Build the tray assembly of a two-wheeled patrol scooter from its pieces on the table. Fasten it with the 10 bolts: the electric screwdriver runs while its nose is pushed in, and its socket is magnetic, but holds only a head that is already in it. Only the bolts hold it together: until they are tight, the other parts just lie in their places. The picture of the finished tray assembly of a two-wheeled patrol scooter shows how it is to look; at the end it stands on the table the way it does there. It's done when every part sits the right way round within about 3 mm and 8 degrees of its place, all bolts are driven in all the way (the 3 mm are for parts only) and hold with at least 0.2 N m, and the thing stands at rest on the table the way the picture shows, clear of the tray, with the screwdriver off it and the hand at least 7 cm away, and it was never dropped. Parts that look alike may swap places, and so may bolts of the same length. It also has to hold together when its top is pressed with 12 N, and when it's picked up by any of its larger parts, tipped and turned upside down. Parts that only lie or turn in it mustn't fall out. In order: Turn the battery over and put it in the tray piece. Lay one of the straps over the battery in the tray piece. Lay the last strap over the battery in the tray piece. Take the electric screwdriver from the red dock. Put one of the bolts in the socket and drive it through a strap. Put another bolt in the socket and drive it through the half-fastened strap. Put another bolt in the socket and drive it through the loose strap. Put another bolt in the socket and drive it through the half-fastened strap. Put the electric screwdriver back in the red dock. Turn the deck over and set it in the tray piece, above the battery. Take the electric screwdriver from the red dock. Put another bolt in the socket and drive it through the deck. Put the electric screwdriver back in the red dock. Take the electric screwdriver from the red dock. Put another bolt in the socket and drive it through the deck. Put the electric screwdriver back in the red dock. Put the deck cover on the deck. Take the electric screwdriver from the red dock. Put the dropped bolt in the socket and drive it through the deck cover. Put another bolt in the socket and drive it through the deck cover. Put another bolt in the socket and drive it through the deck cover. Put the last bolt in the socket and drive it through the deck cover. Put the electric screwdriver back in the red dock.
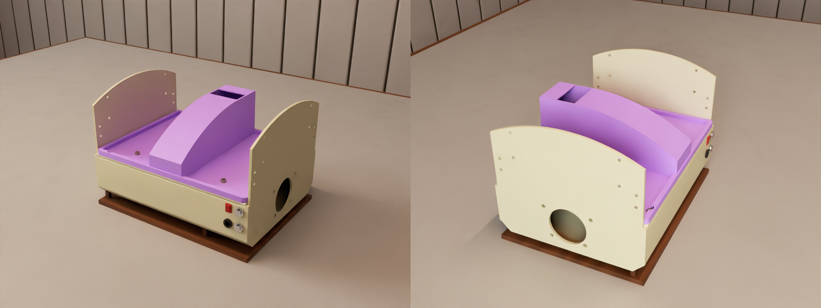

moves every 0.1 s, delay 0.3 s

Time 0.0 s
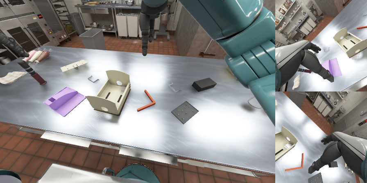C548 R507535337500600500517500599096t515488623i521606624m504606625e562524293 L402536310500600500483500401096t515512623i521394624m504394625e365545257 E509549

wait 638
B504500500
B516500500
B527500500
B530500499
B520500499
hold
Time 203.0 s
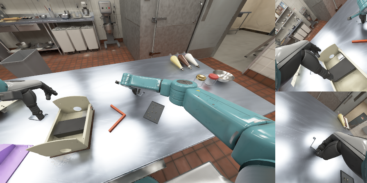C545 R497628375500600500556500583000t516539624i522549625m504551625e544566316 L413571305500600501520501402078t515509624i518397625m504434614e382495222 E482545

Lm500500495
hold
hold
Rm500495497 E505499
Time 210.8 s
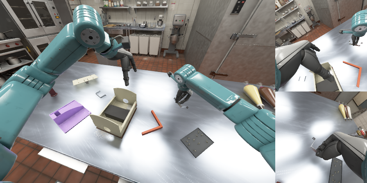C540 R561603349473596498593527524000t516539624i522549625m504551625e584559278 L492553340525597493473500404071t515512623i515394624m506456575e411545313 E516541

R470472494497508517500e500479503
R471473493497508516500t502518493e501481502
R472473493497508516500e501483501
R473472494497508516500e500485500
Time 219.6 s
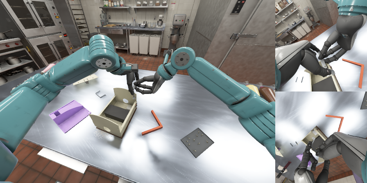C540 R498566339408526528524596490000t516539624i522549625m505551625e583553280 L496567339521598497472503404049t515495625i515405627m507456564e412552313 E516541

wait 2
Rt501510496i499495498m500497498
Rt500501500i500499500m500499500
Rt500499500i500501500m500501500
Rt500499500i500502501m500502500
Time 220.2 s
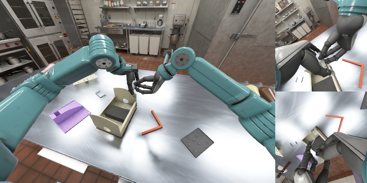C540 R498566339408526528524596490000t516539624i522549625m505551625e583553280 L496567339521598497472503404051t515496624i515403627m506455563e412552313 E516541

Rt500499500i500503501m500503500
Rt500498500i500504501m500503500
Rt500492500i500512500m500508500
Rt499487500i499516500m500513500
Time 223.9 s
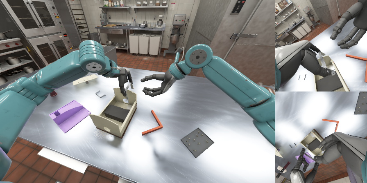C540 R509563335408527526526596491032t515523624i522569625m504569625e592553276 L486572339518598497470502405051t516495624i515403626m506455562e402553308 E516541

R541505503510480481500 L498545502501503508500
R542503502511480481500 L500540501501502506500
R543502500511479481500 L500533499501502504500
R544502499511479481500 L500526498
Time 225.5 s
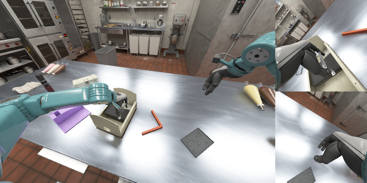C540 R584570334482598492544516588030t515524624i522569625m504569625e617540255 L477605336500600500463500407051t516495624i515403626m506455562e396564301 E516541

R506501500
R501500500501500499500
hold
R500500500500500500500
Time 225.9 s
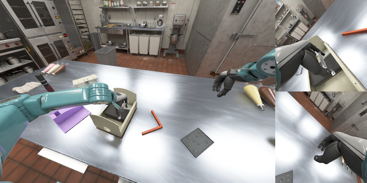C540 R596572333499600499528501596030t515524624i522569625m504569625e622542247 L477605336500600500463500407051t516495624i515403626m506455562e396564301 E516541

Li500504501
hold
hold
Lt499492500
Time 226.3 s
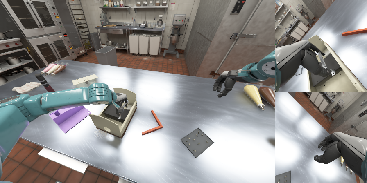C540 R596572333500600500528500596030t515524624i522569625m504569625e622542247 L477605336500600500463500407051t516495624i515403626m506455562e396564301 E516541

hold
hold
hold
Lt501493501
Li500505501
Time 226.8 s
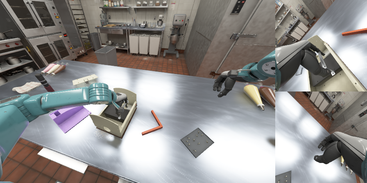C540 R596572333500600500528500596030t515524624i522569625m504569625e622542247 L477605336500600500463500407051t515495624i515403626m506455562e396564301 E516541

Lt501493500
hold
hold
hold
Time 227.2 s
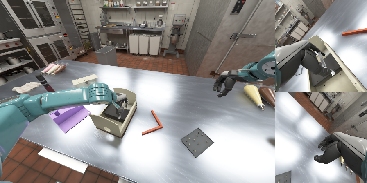C540 R596572333500600500528500596030t515524624i522569625m504569625e622542247 L477605336500600500463500407050t515494625i515403626m506455562e396564301 E516541

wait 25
Lt501494500
hold
hold
hold
Lt500493500
hold
hold
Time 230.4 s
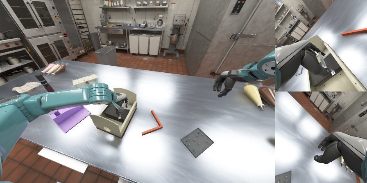C540 R596572333500600500528500596030t515524624i522569625m504569625e622542247 L477605336500600500463500407049t516494625i515403626m506455562e396564301 E516541

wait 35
Lt499493500
hold
hold
Lt501494500
hold
hold
hold
hold
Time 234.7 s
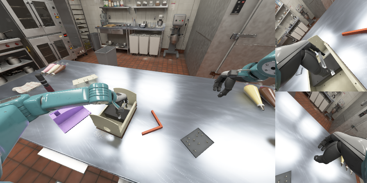C540 R596572333500600500528500596030t515524624i522569625m504569625e622542247 L477605336500600500463500407049t515494624i515403626m506455562e396564301 E516541

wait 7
L501501499500499500500
L501502497501498499500
L501505496502497499500
L501509498
L501515499
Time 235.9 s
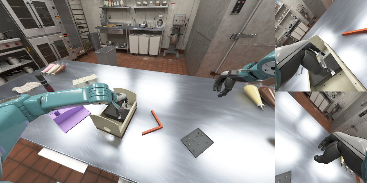C540 R596572333500600500528500596030t515524624i522569625m504569625e622542247 L477605336500600500463500407049t515494624i515403626m506455562e396564301 E516541

L500520500
L499521499
L499519499
L500514500
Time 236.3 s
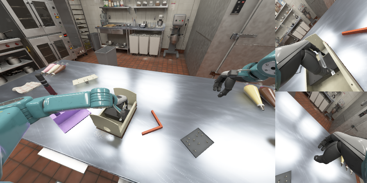C540 R596572333500600500528500596030t515524624i522569625m504569625e622542247 L478609335500600502466502406049t515494624i515403626m506455562e396567300 E516541

L500507500
Li500506501
hold
Lt500493500
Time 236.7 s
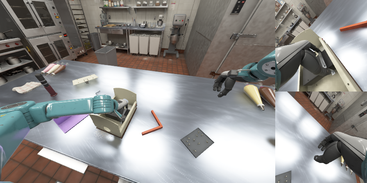C540 R596572333500600500528500596030t515524624i522569625m504569625e622542247 L478617334500600502466502406049t515494624i515403626m506455562e396570298 E516541

hold
hold
hold
hold
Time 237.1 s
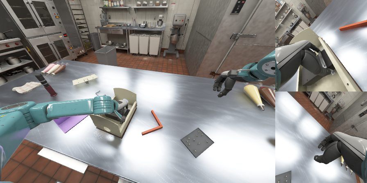C540 R596572333500600500528500596030t515524624i522569625m504569625e622542247 L478618334500600502466502406049t515493624i515404626m506455562e396570298 E516541

hold
hold
hold
hold
hold
Lt501493500
hold
hold
hold
hold
hold
hold
hold
hold
hold
hold
hold
hold
hold
hold
hold
hold
hold
hold
hold
hold
hold
hold
hold
hold
hold
Lt500493500
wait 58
L500501500
L500502501i500504501
L500503501
L500503500i500506501
L500503500
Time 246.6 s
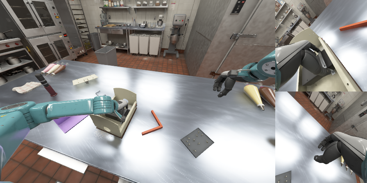C540 R596572333500600500528500596030t515524624i522569625m504569625e622542247 L478618334500600502466502406049t515493624i515404626m506455562e396570298 E516541

L500503500
hold
L500500500
hold
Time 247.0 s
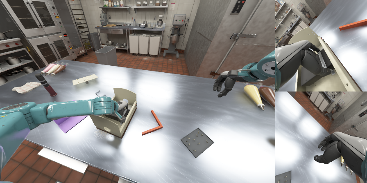C540 R596572333500600500528500596030t515524624i522569625m504569625e622542247 L478619335500600501466502406049t515493624i515404626m506455562e396571298 E516541

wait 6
Li500505501
Lt500497500i500502500
Lt500501500i500499500
hold
Lt500502500i500499500
Lt500502500i500499500
Lt500504500i500497499m500500501
Lt500512500i500494498m500501506
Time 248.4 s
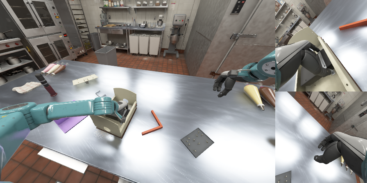C540 R596572333500600500528500596030t515524624i522569625m504569625e622542247 L478619335500600502466502406052t515495624i515402626m506455562e396571298 E516541

hold
Lm500500506
Lm500500506
Li500498499m500500505
Li500499500
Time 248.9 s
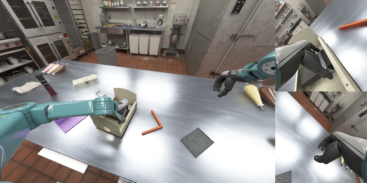C540 R596572333500600500528500596030t515524624i522569625m504569625e622542247 L478619335500600502466502406064t515507625i515399625m506456568e396571298 E516541

Li500499500m500500502
Li500499500
hold
hold
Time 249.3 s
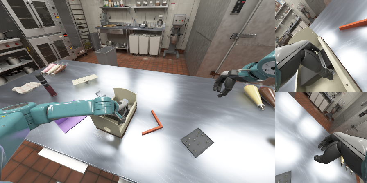C540 R596572333500600500528500596030t515524624i522569625m504569625e622542247 L478619335500600502466502406065t515508624i515399625m506456573e396571298 E516541

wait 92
L499500500
L499500500499501500500
hold
L500500502499501500500
L500500502499501500500
L499500502498501500500
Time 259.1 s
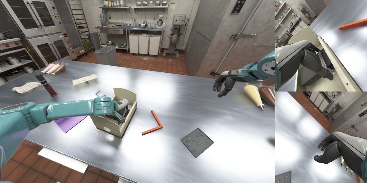C540 R596572333500600500528500596030t515524624i522569625m504569625e622542247 L477619334500600501465501406065t515508624i515399625m506456574e396570298 E516541

hold
hold
hold
hold
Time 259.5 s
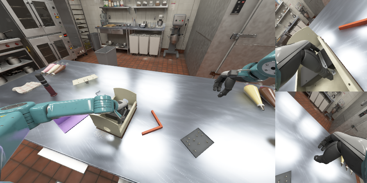C540 R596572333500600500528500596030t515524624i522569625m504569625e622542247 L477619335500600499464499407065t515508624i515399625m506456574e396570298 E516541

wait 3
Lt500496500i500505500
hold
Lt500496500i500505500
Lt500496500i500505500
Lt500496500i500505500
Lt500496500i499500500
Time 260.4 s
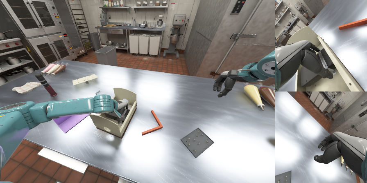C540 R596572333500600500528500596030t515524624i522569625m504569625e622542247 L477619335500600499464499407059t515504625i515404626m506456574e396570298 E516541

Lt500496500i500498500
Lt500496500
Lt500499500
Lt500498500i500504500m500500499
